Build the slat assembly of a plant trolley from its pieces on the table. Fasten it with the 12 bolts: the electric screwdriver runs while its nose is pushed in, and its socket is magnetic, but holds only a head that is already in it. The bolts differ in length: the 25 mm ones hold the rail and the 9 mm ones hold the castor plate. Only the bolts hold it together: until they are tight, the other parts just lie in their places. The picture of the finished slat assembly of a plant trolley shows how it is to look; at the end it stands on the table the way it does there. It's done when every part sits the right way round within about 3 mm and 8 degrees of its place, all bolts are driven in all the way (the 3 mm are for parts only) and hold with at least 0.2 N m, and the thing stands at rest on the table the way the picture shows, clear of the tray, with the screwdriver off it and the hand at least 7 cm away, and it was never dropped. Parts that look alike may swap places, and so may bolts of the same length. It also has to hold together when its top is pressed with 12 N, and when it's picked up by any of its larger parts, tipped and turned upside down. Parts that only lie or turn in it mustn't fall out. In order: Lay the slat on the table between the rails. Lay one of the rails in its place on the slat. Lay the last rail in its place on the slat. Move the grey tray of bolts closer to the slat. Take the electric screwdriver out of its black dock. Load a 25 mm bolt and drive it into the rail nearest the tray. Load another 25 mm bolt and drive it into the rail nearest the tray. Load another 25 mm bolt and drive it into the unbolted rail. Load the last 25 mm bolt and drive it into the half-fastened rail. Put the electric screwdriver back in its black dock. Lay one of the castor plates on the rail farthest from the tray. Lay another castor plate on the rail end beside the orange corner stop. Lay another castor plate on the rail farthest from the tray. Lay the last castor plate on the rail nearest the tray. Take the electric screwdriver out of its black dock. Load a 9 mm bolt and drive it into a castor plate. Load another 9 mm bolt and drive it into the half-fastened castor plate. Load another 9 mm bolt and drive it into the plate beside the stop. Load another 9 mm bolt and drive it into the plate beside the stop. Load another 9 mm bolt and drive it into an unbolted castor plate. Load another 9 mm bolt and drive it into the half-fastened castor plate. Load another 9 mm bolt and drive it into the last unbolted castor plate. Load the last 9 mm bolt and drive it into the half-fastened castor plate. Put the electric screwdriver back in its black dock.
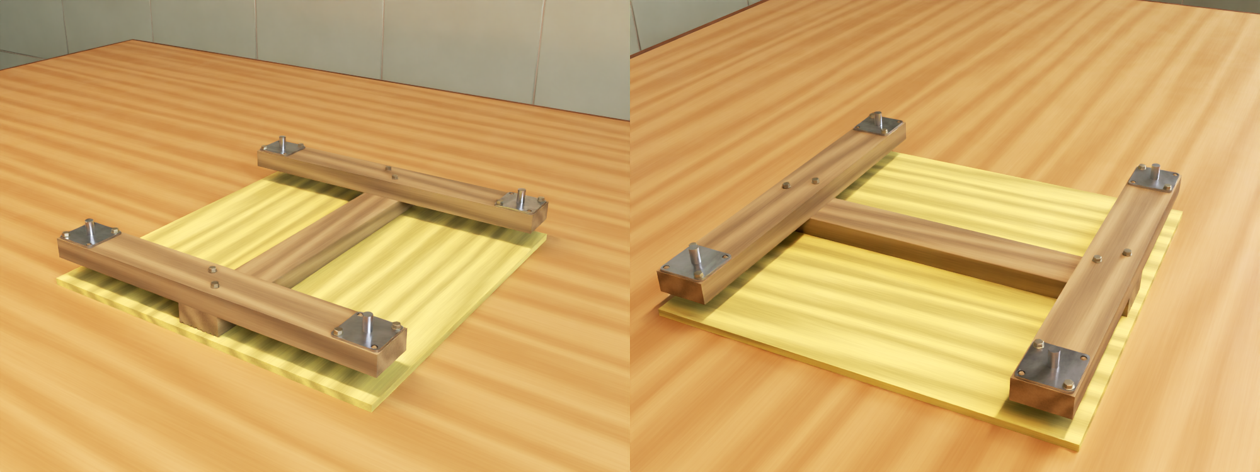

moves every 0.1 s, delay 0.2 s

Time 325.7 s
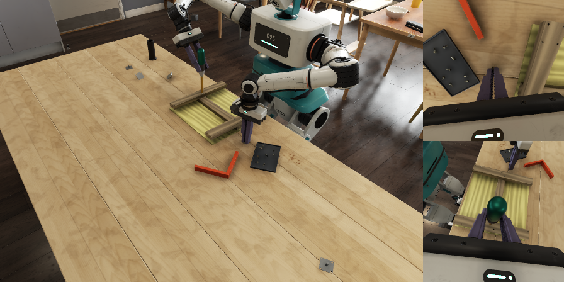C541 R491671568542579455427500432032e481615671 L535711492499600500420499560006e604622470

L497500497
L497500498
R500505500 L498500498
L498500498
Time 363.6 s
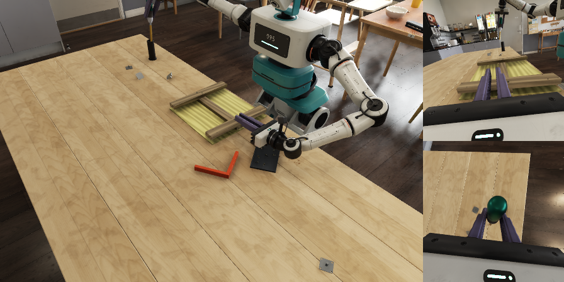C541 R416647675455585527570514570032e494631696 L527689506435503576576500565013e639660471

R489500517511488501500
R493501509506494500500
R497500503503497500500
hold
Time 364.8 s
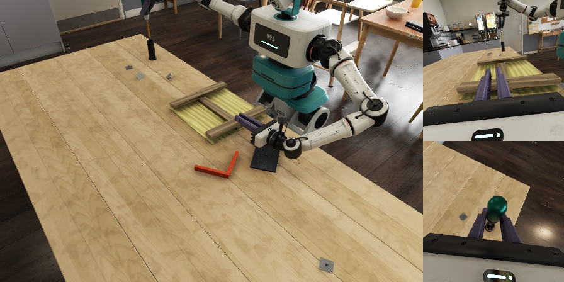C541 R410647683449580532554500584032e496635698 L527689506435503576576500565013e639660471

R501511499
R501516500501500501500
R502523500
R502529500500500500500
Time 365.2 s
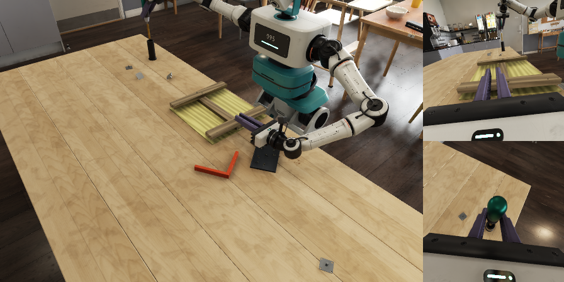C541 R410651683449579533554500584032e496636698 L527689506435503576576500565013e639660471

R501532500
R500532500
R500528500
R500523499
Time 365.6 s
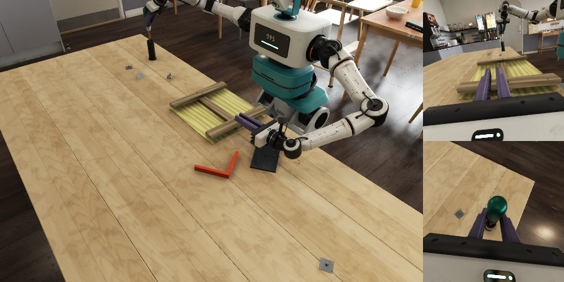C541 R411666683449579533554500584032e500644702 L527689506435503576576500565013e639660471

R500518499
R500515500e503508501
R501513500
R500510499
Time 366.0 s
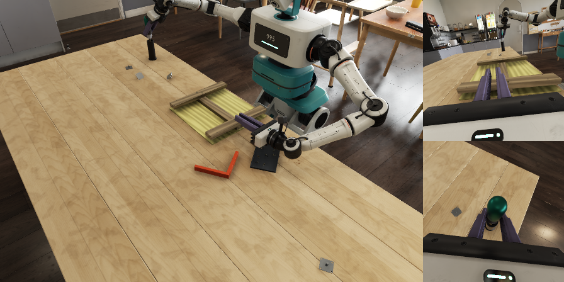C541 R411675683449579533554499584032e502647703 L527689506435503576576500565013e639660471

R501509500
R501507501
R500504500
R500502500
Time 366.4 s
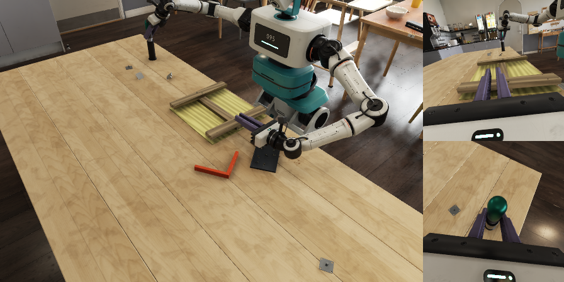C541 R411679683449579533554499584032e503649703 L527689506435503576576500565013e639660471

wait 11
R500503500500500500540
hold
hold
hold
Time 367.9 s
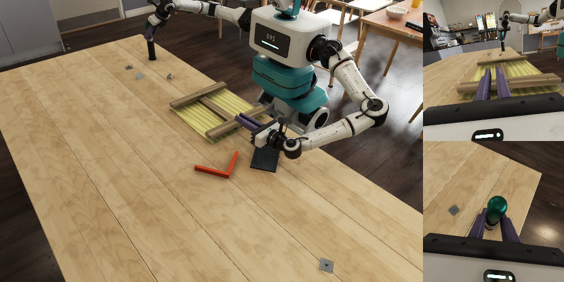C541 R411679683448579533554500584032e503649704 L527689506435503576576500565013e639660471

hold
hold
R500500499
R502497498
R504493497
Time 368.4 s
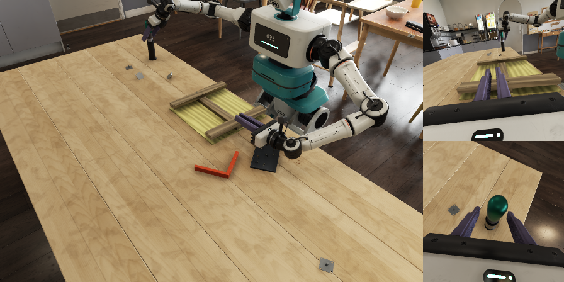C541 R411680683448579533554500584072e503649704 L527689506435503576576500565013e639660471

R507488495499501500500
R510485493498502500500
R512484488495506502500
R511485485490512503500
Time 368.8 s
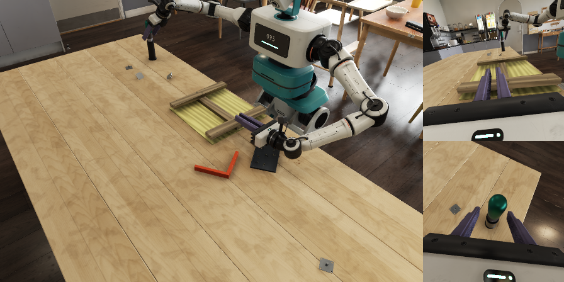C541 R413676681449579533555501584072e503648703 L527689506435503576576500565013e639660471

R506489484485518504500
R499495485481524505500
R492503483479527506500
R487509482478528506500
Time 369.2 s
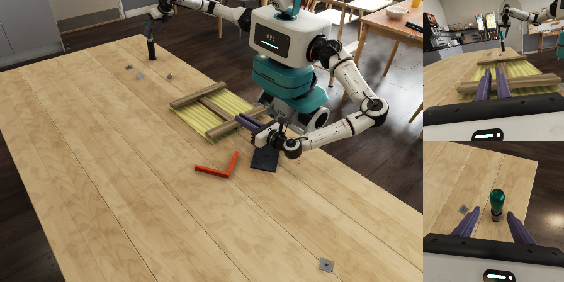C541 R417671674451582530571518568072e500644702 L527689506435503576576500565013e639660471

R483513483478528505500
R482516486478529504500
R483517488479530504500
R484517489479530504460
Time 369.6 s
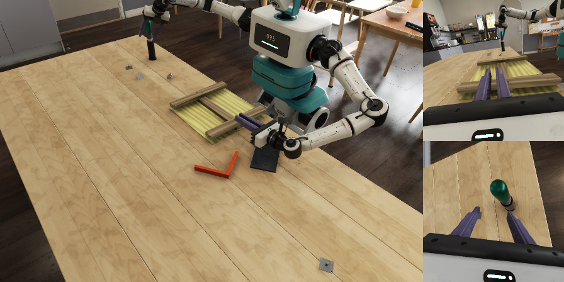C541 R410675667455587522589540522072e495638698 L527689506435503576576500565013e639660471

R484517490479530503460
R483517490480530502460
R483518489481530502500
R484518490481531501468
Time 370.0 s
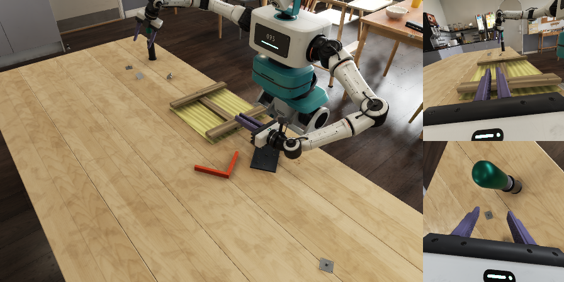C541 R403683663460591514584542467071e491634693 L527689506435503576576500565013e639660471

R484518491481532500500
R484518490482532500500
R485519490483531499500
R487520491484530498500e490497485
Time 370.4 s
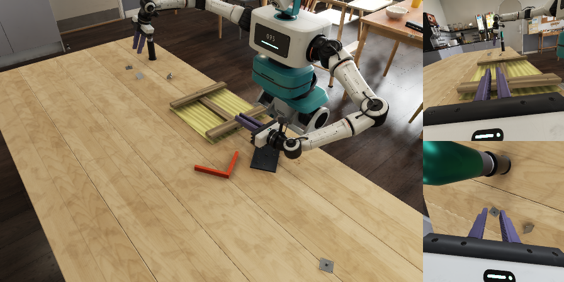C541 R397690659464593507560529426032e487632688 L527689506435503576576500565013e639660471

R490520493487526498500
R492518495490521499500
R495513498493514500500
R497507499496507500500
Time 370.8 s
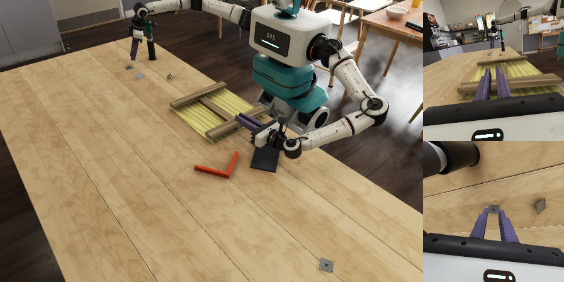C541 R391699655469595500521507402028e482631681 L527689506435503576576500565013e639659471

R499503500
hold
R500500500500500500500
hold
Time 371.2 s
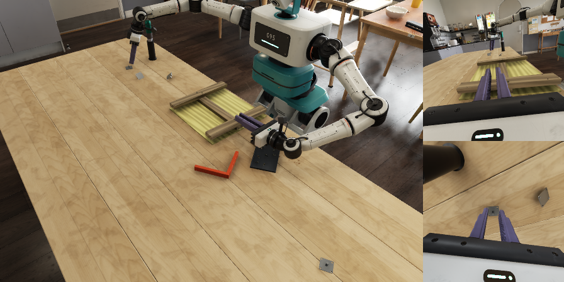C541 R389703654469595498507500400028e481633680 L527689506435503576576500565013e639659471

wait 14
R499501500
R492506499
R486511498
R486515498
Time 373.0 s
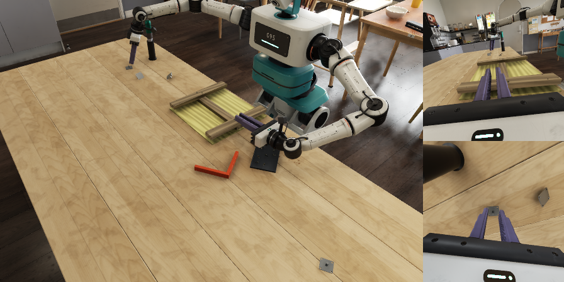C541 R389703654469595498507500400028e481633679 L527689506435503576576500565013e639659471

R490515499
R494511499
R498507499
hold
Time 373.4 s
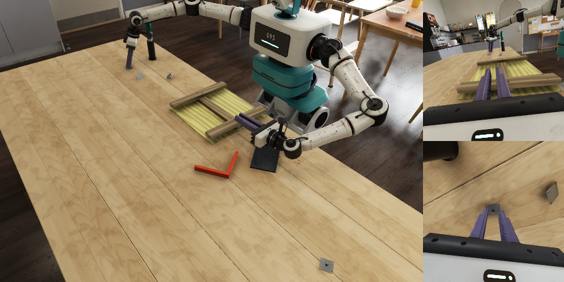C541 R384710653470595498507500400028e476635671 L527689506435503576576500565013e639659471

R500502501500500500472
hold
hold
hold
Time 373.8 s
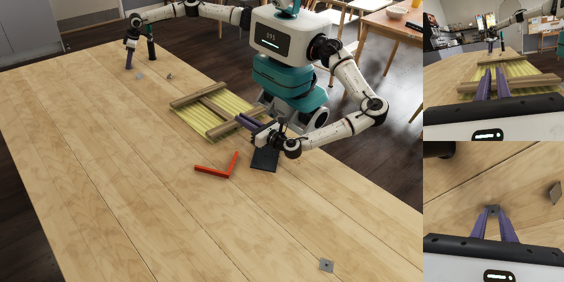C541 R383710653469595498507500400026e476636671 L527689506435503576576500565013e639659471

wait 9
R500500500
R500496500
R503490496500497500500
R508484490501493499500
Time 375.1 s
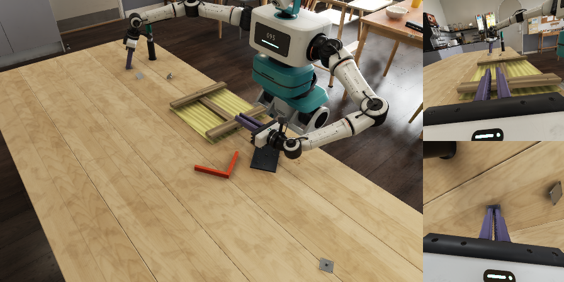C541 R383710653470595498507500400006e476635671 L527689506435503576576500565013e639659471

R515481482502488497500
R522480473502483496500
R528482464502479496500
R531487458502477496500
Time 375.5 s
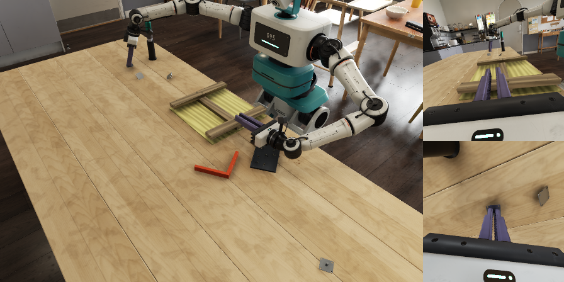C541 R387704649472596496517501402006e478633673 L527689506435503576576500565013e639659471

R533491456502476496500
R533494457502476496500e500493498
R534495458501475496500
R534495458500475496500
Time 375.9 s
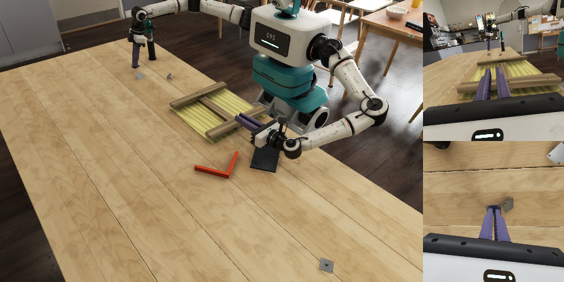C541 R402698629480597490554503416006e479629675 L527689506435503576576500565013e639659471

R534495457500475497500
R535495455499476498500
R535496455498476498500e496494487
R533496457498475498500
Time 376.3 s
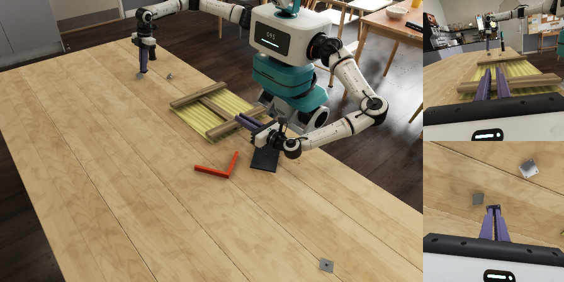C541 R417695610489598485582501442006e477628672 L527689506435503576576500565013e639659471

R532495458498475498500
R532495459498476498500
R533496458497476499500
R534497457496475500500
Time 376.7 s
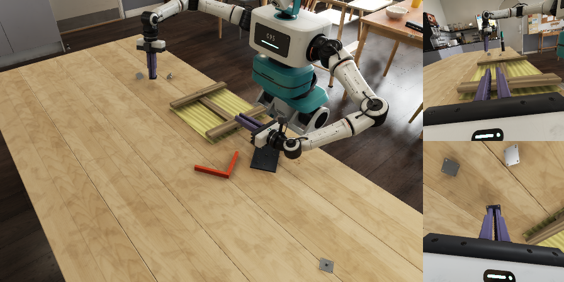C541 R431693590498598480597498477006e475626665 L527689506435503576576500565013e639659471

R533499457495476500500e495497479
R533501458495477500500
R530502462495479500500
R525503468496482500500
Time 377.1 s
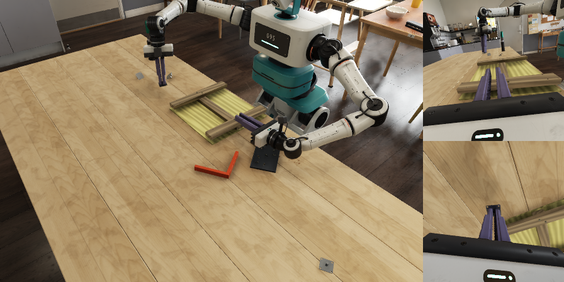C541 R446692571506597475599497514006e473625655 L527689506435503576576500565013e639659471

R517504477496488500500
R509504487497493500500
R504503495
R501501498500499500500
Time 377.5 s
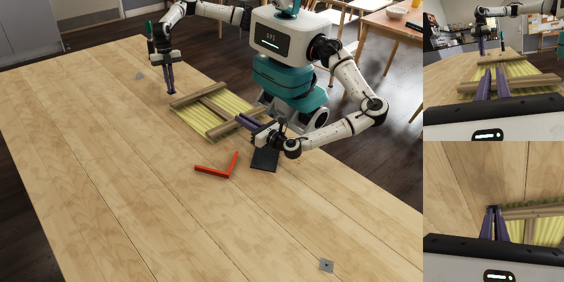C541 R456694559512595472593499537006e471627649 L527689506435503576576500565013e639659471

hold
hold
hold
hold
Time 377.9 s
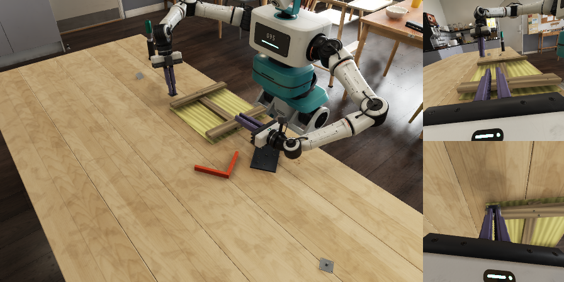C541 R456694558513595472592499539006e471627648 L527689506435503576576500565013e639659471

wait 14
R501501498
R503502493
R505502487
R508502482
R508504483
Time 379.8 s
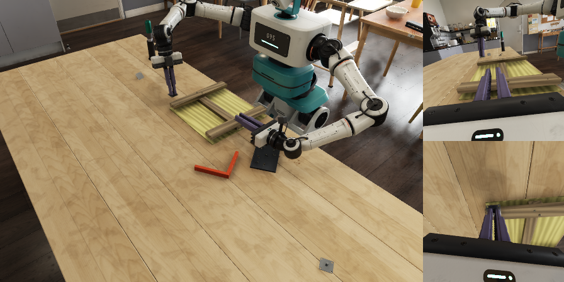C541 R457695557513595472592499539006e471627647 L527689506435503576576500565013e639659471

R505508487
R502509493
R501509497
R500507499
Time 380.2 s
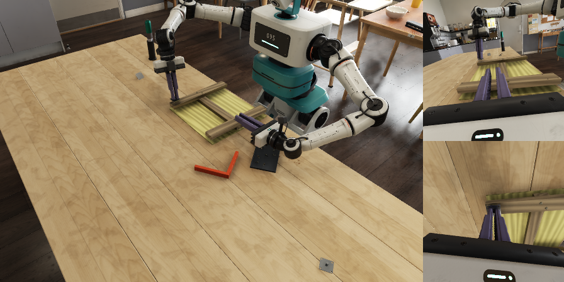C541 R460698549513595472592499539006e471628640 L527689506435503576576500565013e639659471

R499504500
R498502500
hold
R499502500
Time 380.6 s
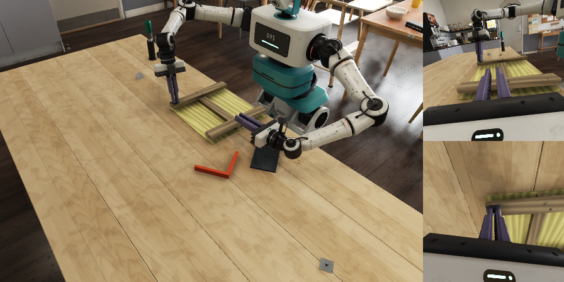C541 R460700549513595472592499539006e471629640 L527689506435503576576500565013e639659471

hold
R500502500
R501502500
hold
R500501501
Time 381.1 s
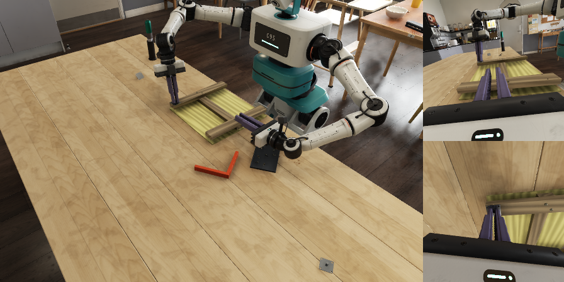C541 R460700548513595472592499539006e471629640 L527689506435503576576500565013e639659471

R499501502e500497501
hold
R498501502
R498501501
R497501500
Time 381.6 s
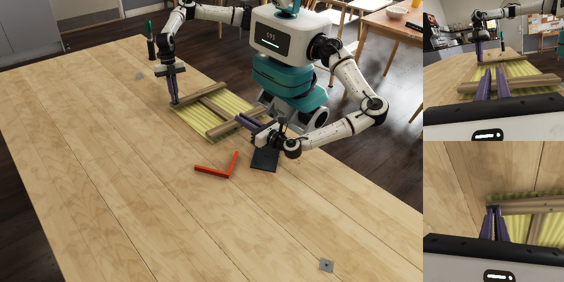C541 R460700548513595471592499539006e471628640 L527689506435503576576500565013e639659471

hold
hold
R498501500
R499501501
